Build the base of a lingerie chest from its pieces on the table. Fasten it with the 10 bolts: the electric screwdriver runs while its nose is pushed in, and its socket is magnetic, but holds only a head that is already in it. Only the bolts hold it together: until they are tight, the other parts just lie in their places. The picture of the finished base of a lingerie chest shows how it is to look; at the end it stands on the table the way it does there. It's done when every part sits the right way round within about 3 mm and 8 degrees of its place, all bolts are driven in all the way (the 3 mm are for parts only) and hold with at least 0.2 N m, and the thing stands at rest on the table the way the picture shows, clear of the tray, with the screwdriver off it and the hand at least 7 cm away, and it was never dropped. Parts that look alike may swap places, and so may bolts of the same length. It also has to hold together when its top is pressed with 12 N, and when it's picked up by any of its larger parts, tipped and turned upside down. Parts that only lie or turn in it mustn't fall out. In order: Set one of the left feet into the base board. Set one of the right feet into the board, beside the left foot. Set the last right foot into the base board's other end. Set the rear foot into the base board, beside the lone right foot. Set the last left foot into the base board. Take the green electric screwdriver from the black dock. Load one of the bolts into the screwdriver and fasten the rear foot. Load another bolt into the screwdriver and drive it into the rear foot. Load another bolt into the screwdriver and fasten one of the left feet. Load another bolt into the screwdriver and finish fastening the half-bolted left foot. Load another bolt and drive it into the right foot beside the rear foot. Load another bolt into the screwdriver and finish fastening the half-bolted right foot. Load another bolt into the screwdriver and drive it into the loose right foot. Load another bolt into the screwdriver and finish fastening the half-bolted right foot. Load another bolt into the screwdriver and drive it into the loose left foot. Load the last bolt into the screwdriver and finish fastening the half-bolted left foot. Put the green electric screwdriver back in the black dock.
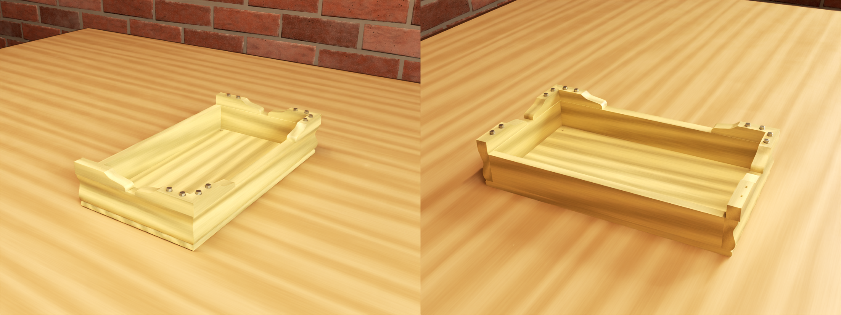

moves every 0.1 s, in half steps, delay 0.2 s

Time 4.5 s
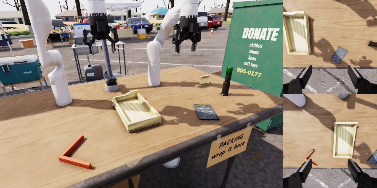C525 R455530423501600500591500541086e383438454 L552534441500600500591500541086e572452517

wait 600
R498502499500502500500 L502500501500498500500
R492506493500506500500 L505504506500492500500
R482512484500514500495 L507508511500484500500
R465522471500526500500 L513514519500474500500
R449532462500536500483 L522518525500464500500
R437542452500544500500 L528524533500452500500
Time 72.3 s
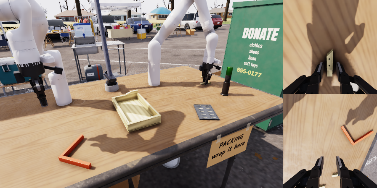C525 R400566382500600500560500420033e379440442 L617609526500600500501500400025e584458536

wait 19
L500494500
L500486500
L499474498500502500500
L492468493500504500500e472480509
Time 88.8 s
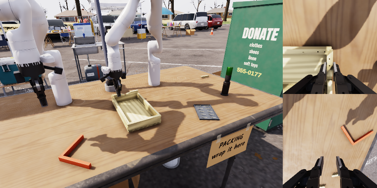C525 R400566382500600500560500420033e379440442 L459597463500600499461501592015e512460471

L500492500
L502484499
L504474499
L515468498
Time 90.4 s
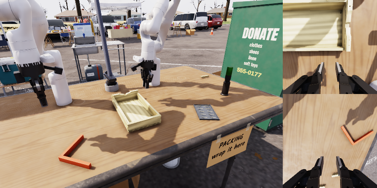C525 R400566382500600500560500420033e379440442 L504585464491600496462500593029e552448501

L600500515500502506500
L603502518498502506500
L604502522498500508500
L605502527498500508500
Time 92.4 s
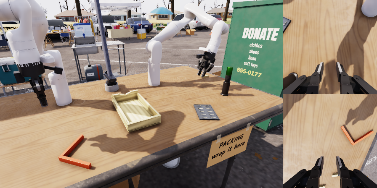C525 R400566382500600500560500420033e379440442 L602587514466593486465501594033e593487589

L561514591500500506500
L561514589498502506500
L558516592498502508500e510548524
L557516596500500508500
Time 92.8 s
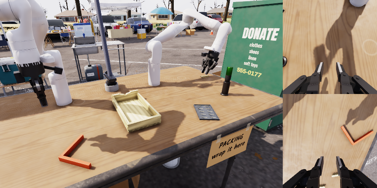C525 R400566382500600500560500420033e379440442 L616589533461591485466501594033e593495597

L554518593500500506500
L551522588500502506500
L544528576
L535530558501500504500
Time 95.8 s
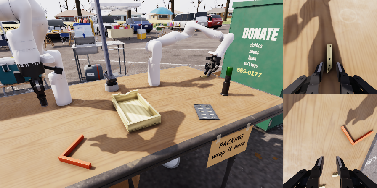C525 R400566382500600500560500420033e379440442 L635606567453587483467501594033e599518602

hold
hold
L498500499500502500467
hold
L500500500
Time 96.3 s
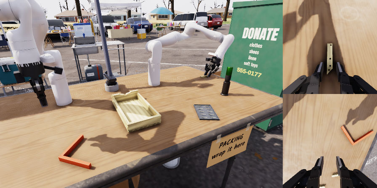C525 R400566382500600500560500420033e379440442 L635608567453587483467501594033e599519602

hold
hold
hold
hold
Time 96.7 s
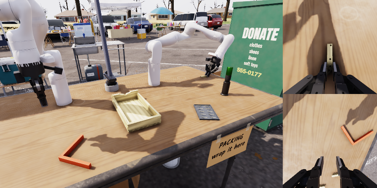C525 R400566382500600500560500420033e379440442 L635608567453587483467501595013e599519602

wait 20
R502500501
R510500503501500496500 L500494500
R523500507505500491500 L500488500
R542498512511500483500 L499478498500498500500
R563498519518500476500 L494470492501494502500
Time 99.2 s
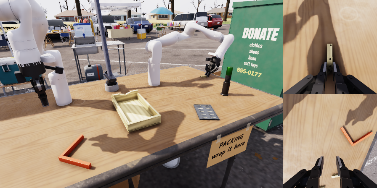C525 R402566382502600500560499420033e379440442 L635607567453587483468501595013e600519601

R581498524524500469500 L481462480505486506500
R595498532528500462500 L467462465508478509500
R599496533529500458500e500520444 L450468450513468512500e485448495
R601494532529500458500 L438472436514460517500e486424477
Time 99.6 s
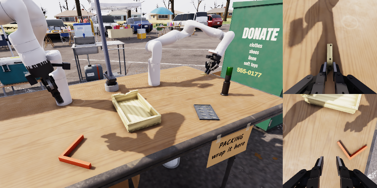C525 R416566387520597514560500420033e379442436 L632601564452586482461497592013e598514601

R601494532531500459500 L428476425517456520500e487408459
R601494532531502457500 L425478422518452522500e488404442
R599494531529502457500 L425478422518452522500e489406430
R599492531529500457500 L425476424520452523500e489412424
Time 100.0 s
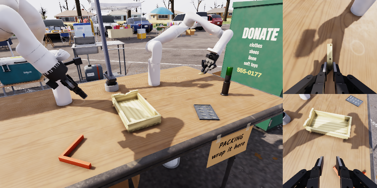C525 R437565395545582534560500420033e379447424 L619595549447582478438480576013e595499596

R597492531529500458500 L427476422520454525500e489430432
R595494530529502458500 L428478425522456525500
R593496530528502460500 L428478425522458525500
R593500532526500462500 L427478422524458526500
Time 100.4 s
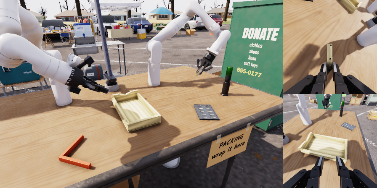C525 R458563402566557549560500420033e379456408 L603590533442576471422459547013e594482581

R588502534522500469500 L427476422524458526500
R582506534517502478500 L425476422525458528500
R569508535510502486500 L425476422525458528500
R553512532 L425478422526460531500
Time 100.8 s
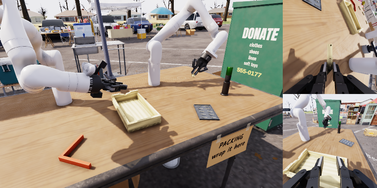C525 R477563409576531557560500420033e381471391 L588585516438570466423438513013e592474572

R536510525 L425478424526462531500
R524508518 L425478424526464531500
R512506510 L425478422528464531500
R505502506 L425478422528464533500
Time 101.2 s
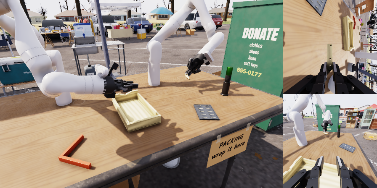C525 R488564415578526557559500420033e387477387 L572581499433563460440423479013e591468561

L425476422528466533500e498490456
L425476422530466534500
L425478422530468534500
L425478422530470534500
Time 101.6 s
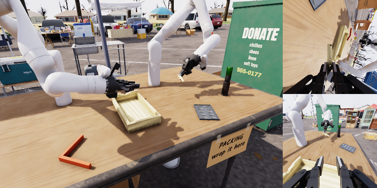C525 R489565416578526557559500420033e388478387 L557576482429555455469419450013e590465551

L425478422531470536500
L423476421531470536500
L425476422530472538500
L425478422530474538500
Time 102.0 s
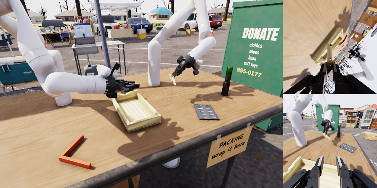C525 R489565416578526557559500419033e388478387 L541572465426547451502430429013e590464538

L425478422532474539500e509516440
L425478422532476539500
L425478422532478539500
L425478422532478539500
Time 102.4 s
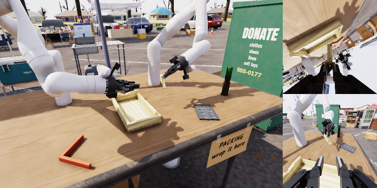C525 R489565416578526557559500419033e388478387 L526567448424538447534454418013e592466525

L430478427531480536500
L440482436528484533500
L456486452520488525500e504522457
L470490468512492516500
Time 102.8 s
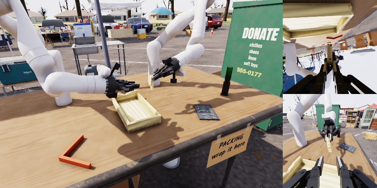C525 R489565416578526557559500419033e388478387 L511563432422529444554486417013e592470510

L484494483505496510500
L492498491
hold
L500498500500500500500
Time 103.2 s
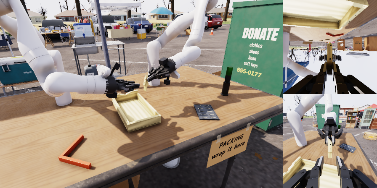C525 R489565416578526557559500419033e388478387 L506562427422525443559499419013e592473503

hold
hold
hold
hold
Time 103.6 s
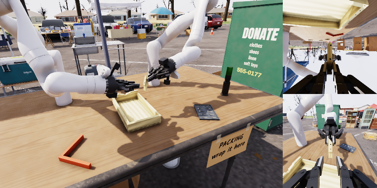C525 R489565416578526557559500419033e388478387 L505562426422525443559499419013e592474503

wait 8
R502500501
R507502504
R512504508
R521508514
R528508519e525506501
R531508522
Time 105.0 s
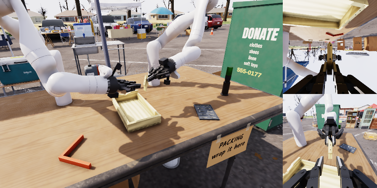C525 R491565417578526557559500419033e389478387 L506562426422525443559499419013e592474503

R528508519
R524508518
R522506519
R516506511
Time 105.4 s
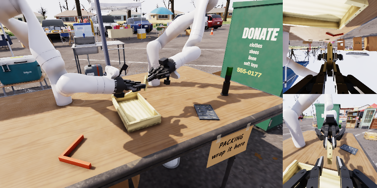C525 R497567421578526558559500420033e394480387 L506562426422525443559499419013e592474503

R510504509
R506502502
hold
hold
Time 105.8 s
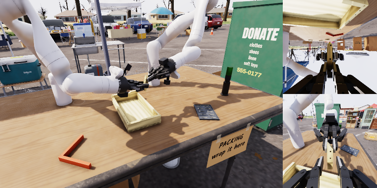C525 R500568423578526557559500420033e396481387 L506562426422525443559499419013e592474503

R498500499500500500467
hold
hold
hold
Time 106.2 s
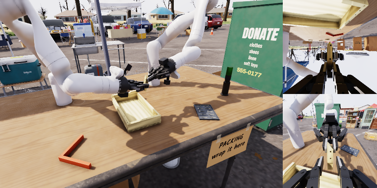C525 R500568424578526557559500420025e396481387 L506562426422525443559499419013e592474503

R500500500
hold
hold
L500500500
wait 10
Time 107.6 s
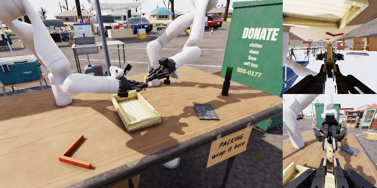C525 R500568423578526557559500419013e396481387 L505562426422525443559499419013e592474503

hold
hold
hold
hold
L500500500500500500518
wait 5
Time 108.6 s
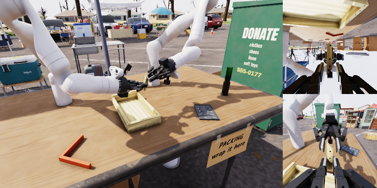C525 R500568424578526557559500420013e396481387 L505562426422525443559499419032e592474503

L502500501
R497500497 L505498504
R493502496 L514496510
R488504492 L520492516501500498500
R483504493496500501500 L530492519500500494500
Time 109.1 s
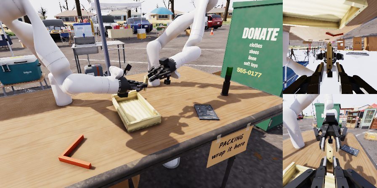C525 R499568423578526557559500420013e396481387 L506561426422525443559499419032e593473503

R478508496487498502500 L539494524498504487500
R474510505476494503500 L546498526499506477500
R466516515467490507500 L553500526498510466500
R462516522458486508500 L555504525497514455500
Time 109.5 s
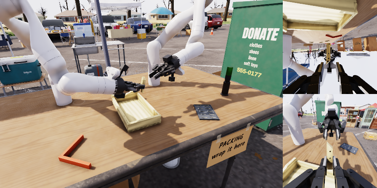C525 R496570422577529556560497420013e394479387 L512560431423529443558496419032e590468510

R460518528451482511500 L560508524496518449500
R459518532446480513500 L557508525497522445500
R457518533447476516500 L560508524499524446500
R457518531449474516500 L562508524501526446500
